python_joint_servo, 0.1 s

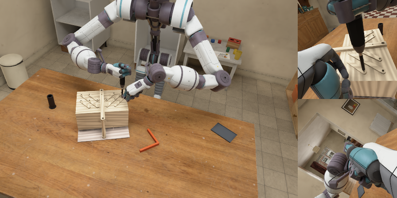R joints 48 48 -45 120 132 -36 18, 493 26 382, -57 82 3, 82 57 1, 0, tips 70 123 96, 32 47 75, 7 44 71. L joints 56 44 -49 123 59 -68 26, 561 33 203, -17 -20 -96, -77 64 0, 0, tips 24 -46 133, 27 -70 135, 8 -54 93. Torso joints 516. Base. Camera 1587 381 1150, -74 -17 -65, -29 95 8
right.servo_j([0.831, 0.834, -0.778, 2.088, 2.305, -0.637, 0.317])
right.gripper.move(0.000)
right.move_thumb(0.070, 0.123, 0.096)
right.move_index(0.032, 0.047, 0.075)
right.move_middle(0.007, 0.044, 0.071)
left.servo_j([0.981, 0.770, -0.857, 2.142, 1.030, -1.182, 0.452])
left.gripper.move(0.000)
left.move_thumb(0.024, -0.046, 0.133)
left.move_index(0.027, -0.070, 0.135)
left.move_middle(0.008, -0.054, 0.093)
torso.move(0.516)
base.move(0.000, 0.000, 0.000)

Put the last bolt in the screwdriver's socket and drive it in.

right.servo_j([0.833, 0.836, -0.781, 2.087, 2.298, -0.637, 0.316])
right.move_index(0.032, 0.048, 0.074)
right.move_middle(0.007, 0.047, 0.069)
